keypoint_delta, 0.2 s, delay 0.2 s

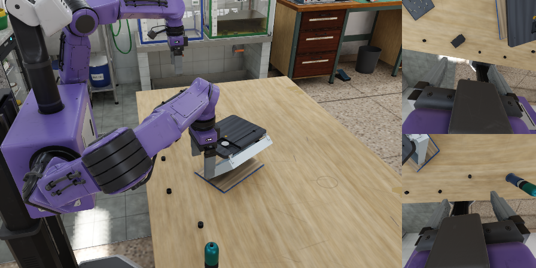R -3 564 719, 0 100 0, 35 0 -94, 94. L -101 453 1183, 0 100 0, 21 0 -98, 94. Base. Camera 827, -1 55 84, 100 1 0

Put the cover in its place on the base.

R500500500 L498508501494500524508500477
